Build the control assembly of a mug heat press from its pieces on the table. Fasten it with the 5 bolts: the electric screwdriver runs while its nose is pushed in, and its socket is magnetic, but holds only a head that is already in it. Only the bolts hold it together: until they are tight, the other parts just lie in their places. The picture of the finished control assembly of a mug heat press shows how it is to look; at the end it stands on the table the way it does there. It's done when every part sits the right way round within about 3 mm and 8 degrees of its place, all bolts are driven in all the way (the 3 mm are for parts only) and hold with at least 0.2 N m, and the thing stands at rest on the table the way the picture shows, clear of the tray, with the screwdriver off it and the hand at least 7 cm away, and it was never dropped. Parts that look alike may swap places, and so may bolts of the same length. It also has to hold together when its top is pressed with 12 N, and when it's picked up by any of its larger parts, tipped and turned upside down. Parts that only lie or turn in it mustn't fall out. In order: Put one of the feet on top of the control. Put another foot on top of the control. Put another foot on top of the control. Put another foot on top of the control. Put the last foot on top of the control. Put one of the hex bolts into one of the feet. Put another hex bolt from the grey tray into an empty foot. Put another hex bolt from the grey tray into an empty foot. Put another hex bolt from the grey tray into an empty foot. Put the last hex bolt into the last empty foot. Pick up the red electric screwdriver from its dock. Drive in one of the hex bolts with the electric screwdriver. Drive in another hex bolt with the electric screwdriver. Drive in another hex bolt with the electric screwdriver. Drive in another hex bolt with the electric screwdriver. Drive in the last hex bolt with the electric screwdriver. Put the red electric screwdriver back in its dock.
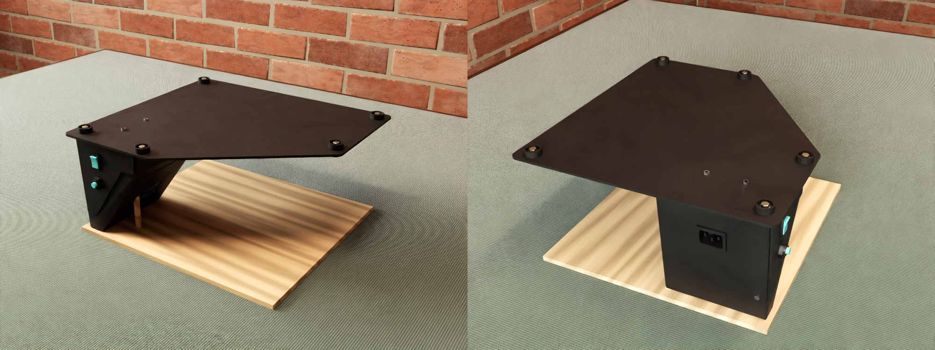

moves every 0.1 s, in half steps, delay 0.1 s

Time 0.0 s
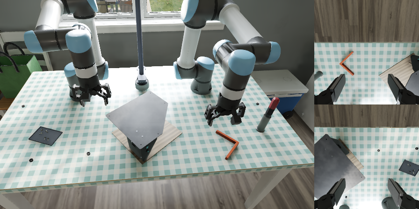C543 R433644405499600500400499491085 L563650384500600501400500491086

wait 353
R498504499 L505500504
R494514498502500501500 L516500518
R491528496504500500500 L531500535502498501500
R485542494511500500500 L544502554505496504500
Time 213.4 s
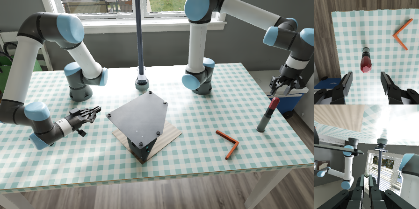C543 R426672429565507576424514564008 L648654438499600501400500495060

R543506497532510496500
R527520499523506497500
R510526498
R501522498
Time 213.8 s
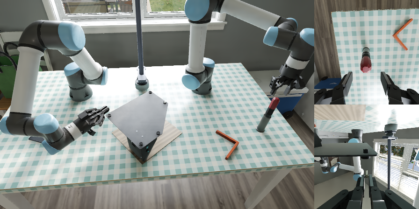C543 R436673429569491572428500569008 L648654438499600501400500495060

R500516500
hold
hold
R500500500
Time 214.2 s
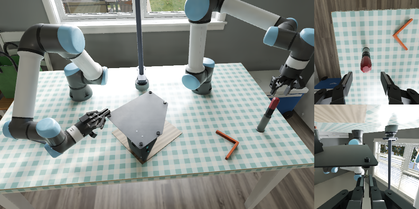C543 R436676428569490571428500570008 L648654438499600501400499495060

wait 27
R498502499498500499500
R498504499497500497500
hold
hold
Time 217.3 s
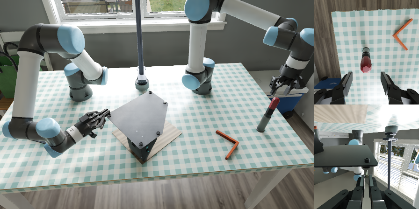C543 R436677428569490571428501570008 L648654438499600501400499495060

R500502500
hold
R500502500
R500502500
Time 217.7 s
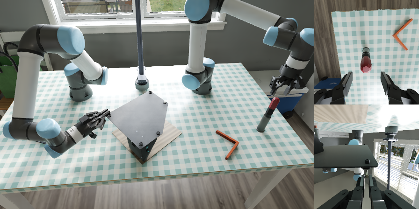C543 R436677428569490571428502570008 L648654438499600501400499495060

hold
hold
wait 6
R500502500
hold
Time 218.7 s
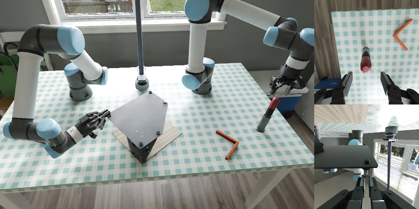C543 R436678428569490571428502570008 L648654438499600501400499495060

R500502500501500498500
hold
hold
R500500500
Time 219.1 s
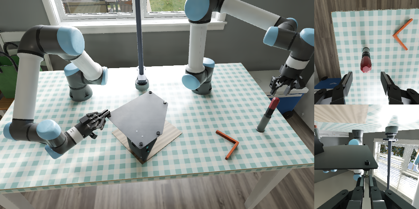C543 R436678428569489571428502570008 L648654438499600501400499495060

hold
R500502500
hold
hold
R500502500
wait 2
